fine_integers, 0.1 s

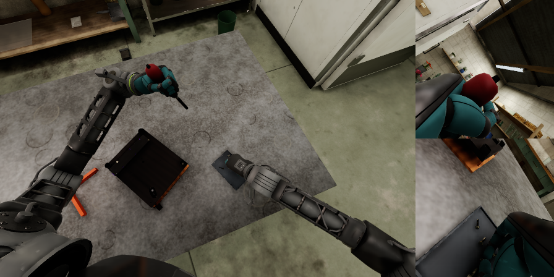R 402 -27 1, 23 -9 -97, 26 97 -3, 0, tips 18 38 106, 19 56 107, 7 43 67, -10 41 60. L 415 209 372, -52 -83 18, -83 46 -31, 0, tips 35 -62 103, 20 -36 70, 5 -35 70, -9 -31 64. Base. Camera 211 22 738, 33 14 -93, 40 -92 0
40197,-2707,73,3697,28740,-939,0,1805,3843,10563,1866,5595,10726,676,4349,6732,-989,4128,5965,41458,20897,37167,5043,-13982,10943,0,3518,-6237,10308,1978,-3596,7031,539,-3482,6953,-926,-3142,6378,0,0,0

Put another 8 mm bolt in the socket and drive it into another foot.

40221,-2728,-3,3698,28735,-951,0,1805,4048,10458,1868,5435,10681,671,4355,6729,-987,4130,5956,41460,20891,37217,5055,-14045,10930,0,3473,-6381,10271,2158,-4580,5560,600,-4290,5762,-1020,-4165,5420,-6,-3,-1
